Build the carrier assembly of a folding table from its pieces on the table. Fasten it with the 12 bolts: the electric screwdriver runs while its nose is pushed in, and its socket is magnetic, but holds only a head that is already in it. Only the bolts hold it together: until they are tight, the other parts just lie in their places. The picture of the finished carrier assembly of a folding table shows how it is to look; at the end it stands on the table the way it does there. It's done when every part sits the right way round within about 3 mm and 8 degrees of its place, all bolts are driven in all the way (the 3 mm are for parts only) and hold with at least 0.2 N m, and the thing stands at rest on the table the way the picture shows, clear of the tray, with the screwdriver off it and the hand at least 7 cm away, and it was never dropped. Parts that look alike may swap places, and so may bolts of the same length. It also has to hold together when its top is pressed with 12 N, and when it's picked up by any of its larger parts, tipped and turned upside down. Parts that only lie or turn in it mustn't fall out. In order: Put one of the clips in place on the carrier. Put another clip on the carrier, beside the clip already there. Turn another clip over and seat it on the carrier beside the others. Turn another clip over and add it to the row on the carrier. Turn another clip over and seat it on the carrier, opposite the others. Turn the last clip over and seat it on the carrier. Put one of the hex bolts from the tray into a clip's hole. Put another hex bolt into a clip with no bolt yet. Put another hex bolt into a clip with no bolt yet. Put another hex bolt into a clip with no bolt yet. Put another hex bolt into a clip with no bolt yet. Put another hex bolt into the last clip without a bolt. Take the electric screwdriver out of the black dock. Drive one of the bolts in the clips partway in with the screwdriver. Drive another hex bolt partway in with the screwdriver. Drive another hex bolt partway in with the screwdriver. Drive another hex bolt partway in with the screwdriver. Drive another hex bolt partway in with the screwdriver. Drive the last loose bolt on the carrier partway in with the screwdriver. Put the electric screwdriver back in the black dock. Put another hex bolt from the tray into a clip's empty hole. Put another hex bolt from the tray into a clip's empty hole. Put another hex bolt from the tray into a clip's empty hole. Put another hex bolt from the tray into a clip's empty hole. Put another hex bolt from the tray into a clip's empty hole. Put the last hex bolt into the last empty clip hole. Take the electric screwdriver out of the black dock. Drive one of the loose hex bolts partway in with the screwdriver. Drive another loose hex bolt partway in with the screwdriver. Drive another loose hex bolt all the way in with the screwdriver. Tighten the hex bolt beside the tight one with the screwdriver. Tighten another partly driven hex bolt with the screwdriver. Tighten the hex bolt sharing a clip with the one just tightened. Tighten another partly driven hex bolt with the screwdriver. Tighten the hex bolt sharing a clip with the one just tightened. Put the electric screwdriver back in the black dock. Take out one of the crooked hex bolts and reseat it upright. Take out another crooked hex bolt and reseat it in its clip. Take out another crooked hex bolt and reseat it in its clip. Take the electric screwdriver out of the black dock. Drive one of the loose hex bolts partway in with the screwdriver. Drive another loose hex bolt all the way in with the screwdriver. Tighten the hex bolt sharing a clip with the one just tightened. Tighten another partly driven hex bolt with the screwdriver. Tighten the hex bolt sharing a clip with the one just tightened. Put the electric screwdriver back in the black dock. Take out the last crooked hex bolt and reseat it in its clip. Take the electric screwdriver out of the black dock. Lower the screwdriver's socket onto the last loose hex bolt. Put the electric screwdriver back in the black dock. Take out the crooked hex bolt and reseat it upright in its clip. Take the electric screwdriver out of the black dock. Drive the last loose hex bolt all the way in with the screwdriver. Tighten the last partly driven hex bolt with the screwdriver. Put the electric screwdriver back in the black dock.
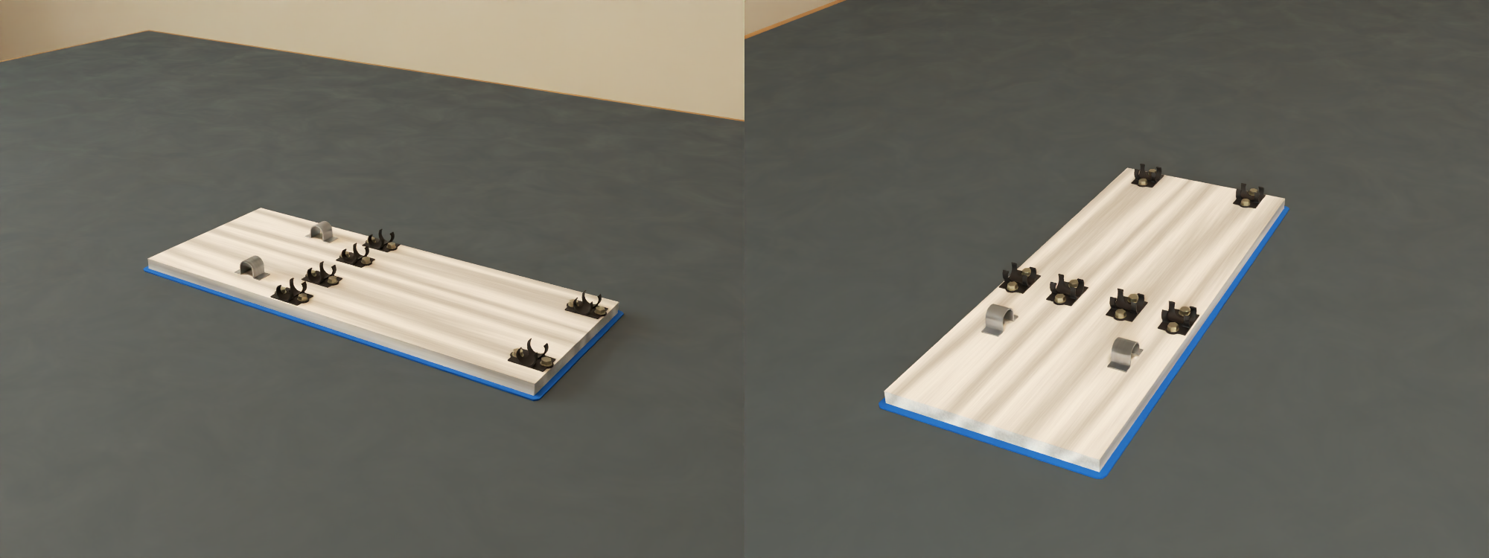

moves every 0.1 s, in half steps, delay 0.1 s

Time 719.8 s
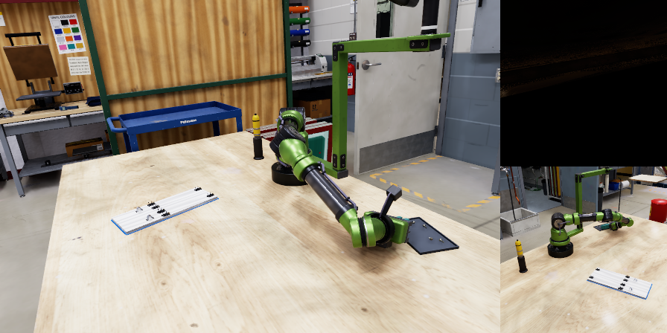C520 R586614442567533567429500571006e517563468

R497472500498502501500
R490466500498504501500
R473474497496514505500
R455486496495524506500
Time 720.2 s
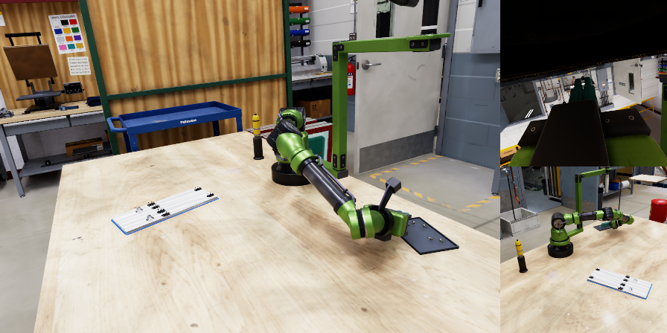C520 R585608442568534565431500573006e512556469

R428494493491536511500
R410496491490546517500
R399498489491550519500
R397498491492552520500
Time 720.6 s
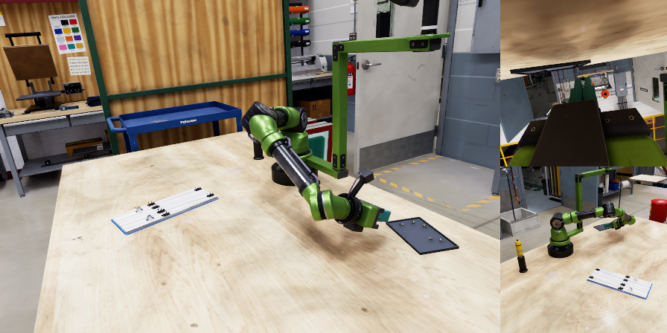C520 R569607440580545540455500589006e492541481

R395498492494554522500
R396498493495554521500e448434582
R398500495498552521500
R400500495499552523500
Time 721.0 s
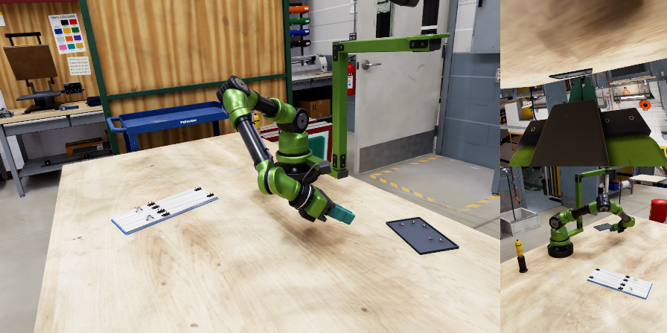C520 R546607438581558505494500600006e481526498

R400500498502552523500
R400498501505552521500
R400498505508552521500
R401500507508554521500
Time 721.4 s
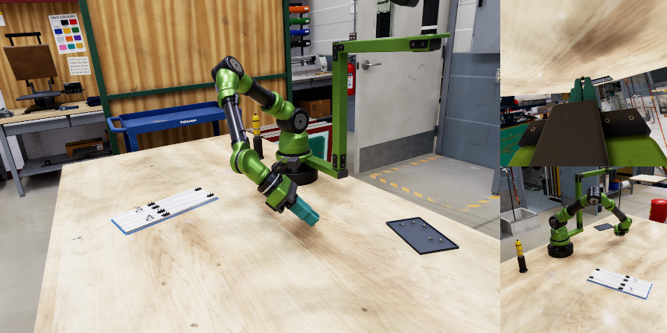C520 R525606438567571478532499595006e481513511

R401500510510554520500e523456542
R401500513513552518500
R403500516515552517500
R402500519515554517500
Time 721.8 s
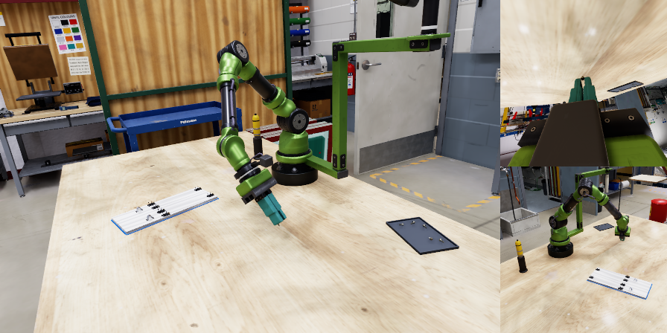C520 R503606441544582462567499575006e487505519

R404500525518554514500
R402500529519554513500
R402500531520554510500
R403500536520552510500
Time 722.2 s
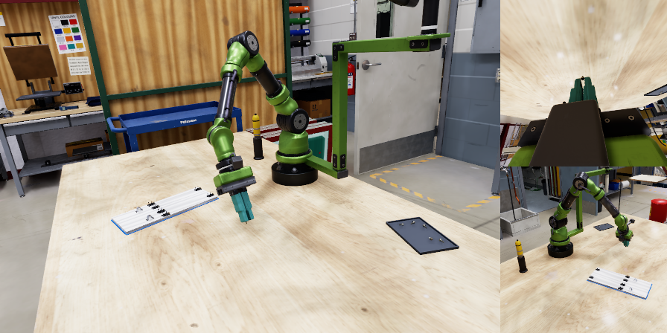C520 R482607446519590461591499542006e495500519

R403500540520552508500
R403500543521554505500
R402500549522554504500
R401502551523554501500
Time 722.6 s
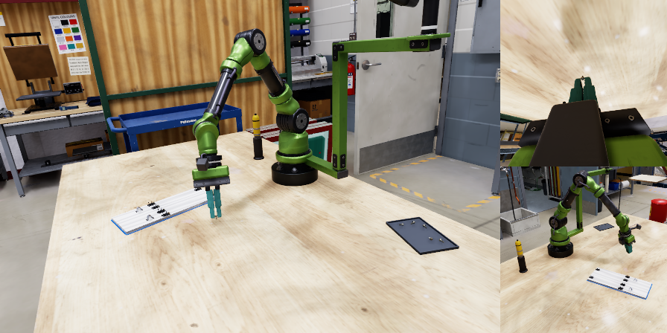C520 R461606455501596471600500504006e498500515

R403502553523554498500
R405502556522554496500
R405502559521554495500e464530481
R406502561519554492500
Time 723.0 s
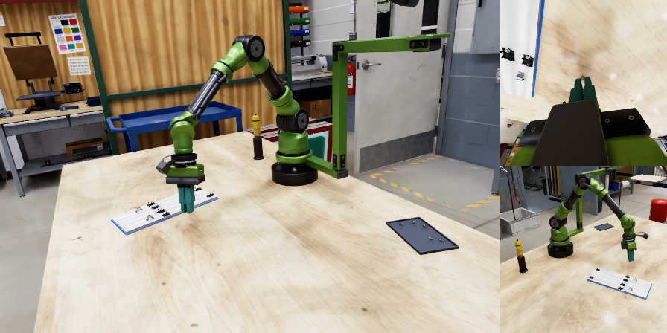C520 R441607467495599489594501465006e493505510

R406502565517552490500
R411502564517550490500
R424502555513544491500
R443504541510534493500
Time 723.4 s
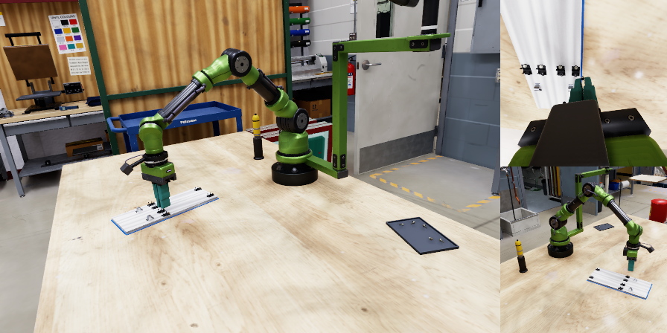C520 R421607481501600503573501432006e482516507

R464512526506520495500
R484518512503508498500
R494516505500502500500
R497512500
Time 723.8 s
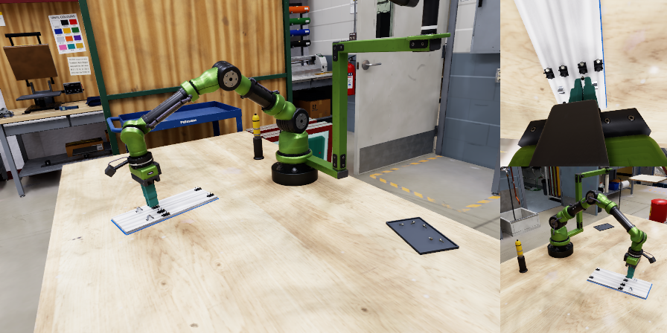C520 R415610485505600506564501423006e478521507

hold
R502502499500500500500
hold
hold
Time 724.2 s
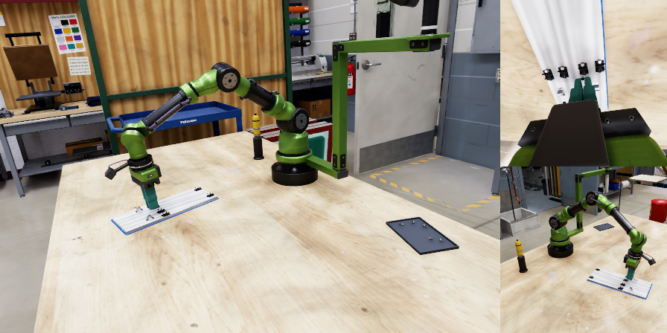C520 R414611485505600506564501423006e478521506

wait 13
R498500501
R495500504
R491502511500502500500
R484502522
R478502528500504500500
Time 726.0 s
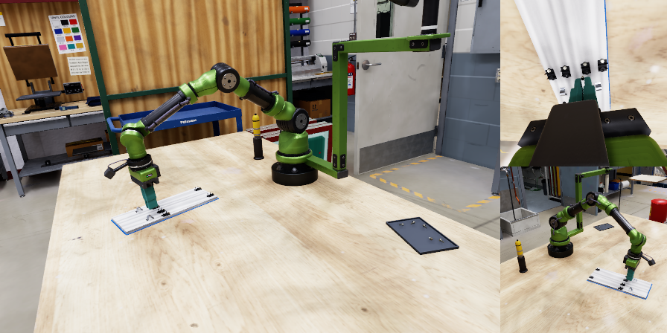C520 R412611488505600506563501422006e477522507

R475504530
R479504525500502500500
R487504517
R495506506
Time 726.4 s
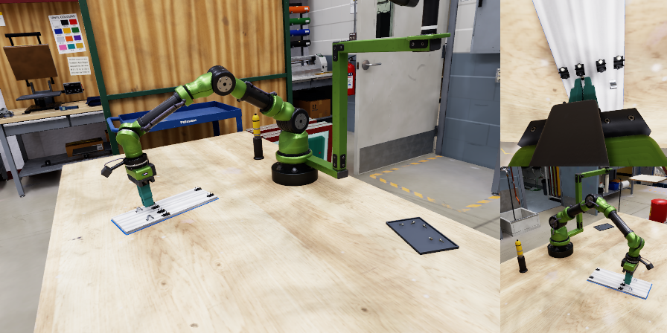C520 R408612493505600506562501421006e474523510

R498510501
R500512500
R500510500
hold
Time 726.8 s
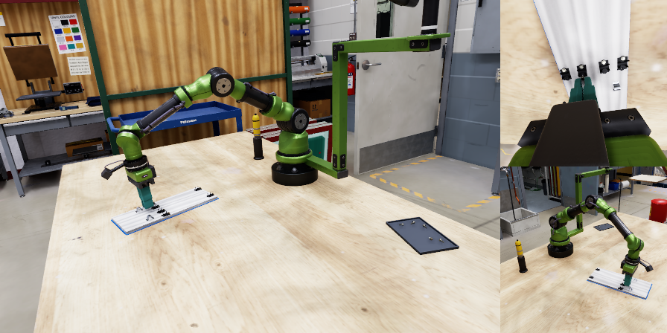C520 R408614493505600506562501421006e473525509

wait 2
R500500500
hold
Re505506484
hold
R499500498500500500500
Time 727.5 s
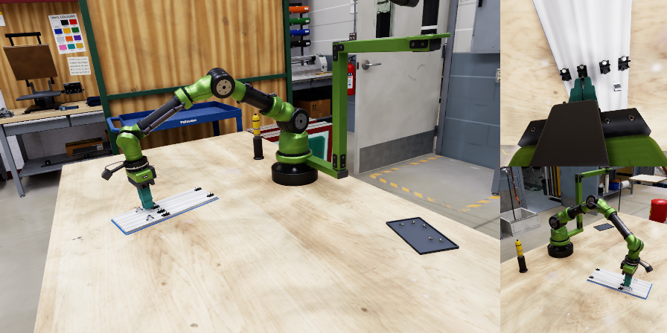C520 R408614493505600506562501421006e474525507

R500500500
hold
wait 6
R500500500500502500500
R500502500
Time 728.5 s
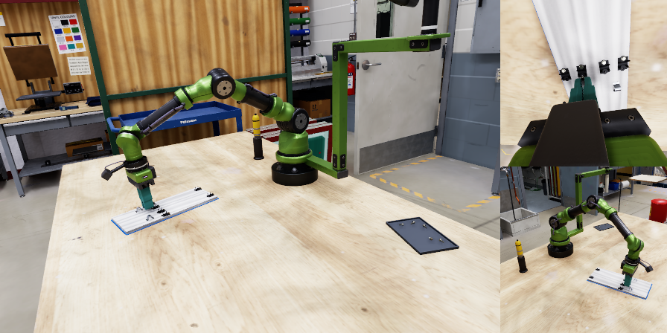C520 R408614493505600506561501421006e474525507

R500504500
R500506500
R500506500
hold
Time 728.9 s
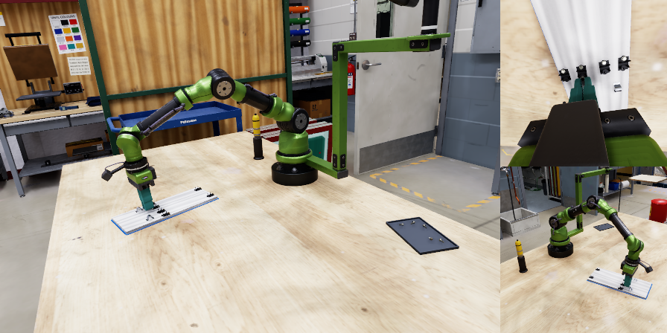C520 R408615493505600506561501421006e474526507

hold
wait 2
Re503504493
hold
hold
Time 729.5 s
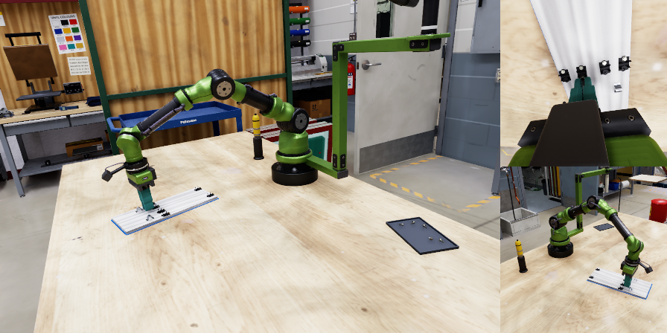C520 R408615493506600506561501421006e474526506

hold
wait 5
R500500500500498500500
R500500500500496500500
R502500499500494500500
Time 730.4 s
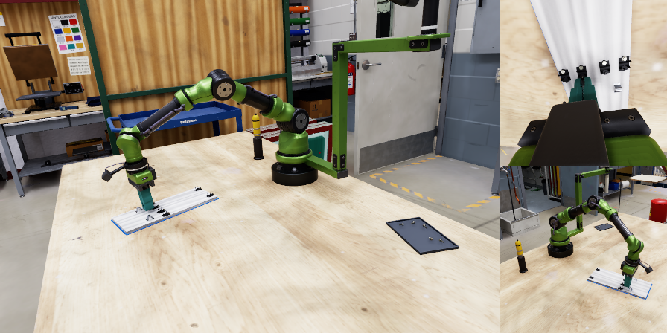C520 R408615493505600506562501421006e474526506

R500500497500494500500
R500500497500496500500
R502500499500496500500
R500502500500496500500
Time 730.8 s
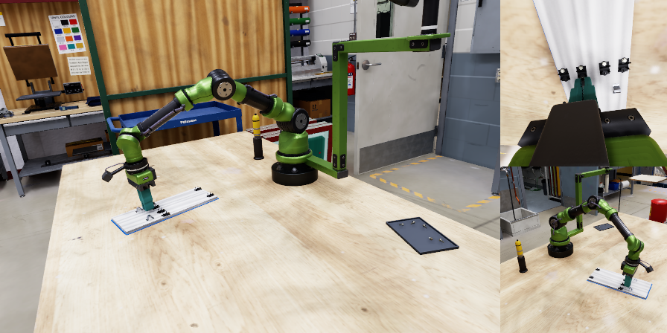C520 R408615493505600506564501423006e474526506

R500504500
R500504500
R500504500
R500506500
